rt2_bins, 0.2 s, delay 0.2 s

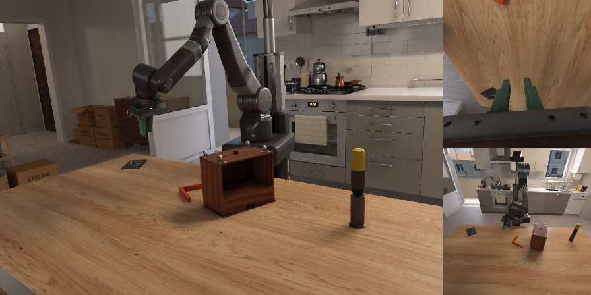R 506 -265 263, -26 -34 -91, 96 -21 -19, 22. Base. Camera 1608 633 503, -86 -45 -23, -45 89 -7

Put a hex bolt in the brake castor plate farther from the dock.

0 112 113 124 122 150 145 204 128 128 128
